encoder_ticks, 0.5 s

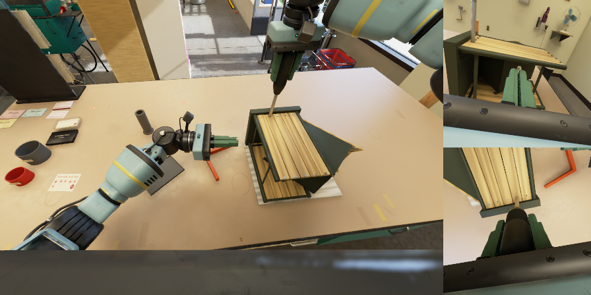R joints 126 21 -89 60 97 -100 34, 621 -167 328, 2 0 -100, -12 99 0, 36. L joints 58 18 -42 82 -60 55 -80, 511 -40 174, -2 -100 0, -100 2 0, 2. Torso joints 433. Base. Head 0 52. Camera 174 0 577, 62 0 -79, 0 -100 0
3482,2282,1035,2736,3154,915,2429,36,2711,2257,1567,2982,1366,2669,1135,2,433,0,0,2048,2047,2640

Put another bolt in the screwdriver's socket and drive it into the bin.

3477,2283,1033,2736,3154,918,2434,26,2717,2243,1558,2979,1356,2657,1138,0,433,0,0,2048,2047,2640
